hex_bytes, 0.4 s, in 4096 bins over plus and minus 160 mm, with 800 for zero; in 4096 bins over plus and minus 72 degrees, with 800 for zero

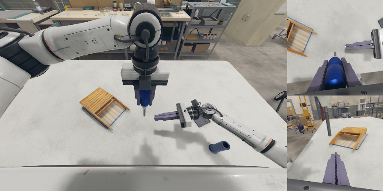R 71 497 231, -95 30 1, 8 24 97, 2. L 4 323 220, 0 100 0, 100 0 -1, 37. Base. Head 0 52. Camera 605, 0 79 62, 100 0 0

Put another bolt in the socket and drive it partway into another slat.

87D76D8FC81589F6AEFF37AE94384F800800800FFD800800800800800
